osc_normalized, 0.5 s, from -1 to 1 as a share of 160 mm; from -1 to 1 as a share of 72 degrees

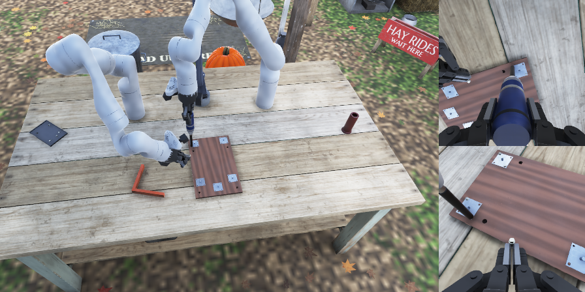R 418 -109 836, -33 55 -77, 89 46 -5, 2. L 309 -76 962, 2 1 -100, -96 29 -1, 34. Camera 1171 -114 1844, -61 12 -78, 15 99 3

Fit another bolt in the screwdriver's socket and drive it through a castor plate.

[-0.041, 0.500, -0.121, 0.063, 0.000, 0.028, 1.00, 0.004, -0.002, 0.000, 0.000, 0.000, 0.000, 0.99]
